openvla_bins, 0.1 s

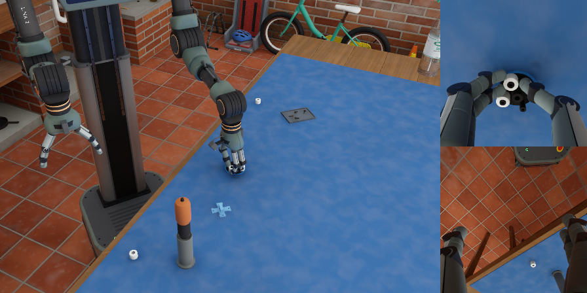R -408 23 1171, -1 79 61, 88 -28 38, 126, tips 0 -75 146, 12 74 147, -12 74 147. L 36 63 1387, 1 80 61, -57 -49 66, 17, tips 0 17 146, 12 -18 147, -12 -18 147. Base. Camera 924, 1 -79 -61

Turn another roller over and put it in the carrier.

128 128 128 128 128 128 255 128 128 128 128 128 128 128 128 128 128 128 128 128 128 128 41 128 129 128 128 128 127 128 128 128 128 128 128
